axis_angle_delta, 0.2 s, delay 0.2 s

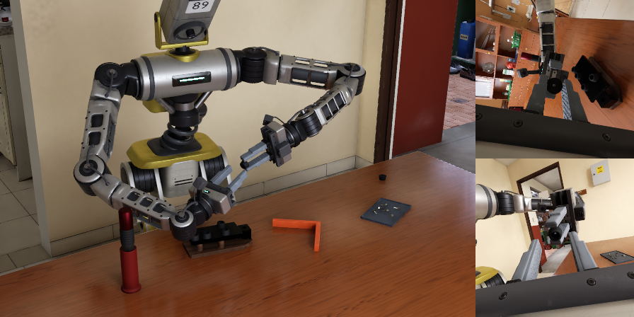R 408 1 190, -40 85 34, 91 42 0, 42. L 389 45 207, 10 -94 -33, -15 32 -94, 22. Base. Camera 1903 -668 916, -84 38 -39, 41 91 0

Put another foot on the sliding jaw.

right position: -0.3 0.8 0.2; rotation: -0.97 -0.21 0.14 0.1
left position: 0.0 0.0 0.0; gripper: 1.8
base: 0.0 0.0 0.0
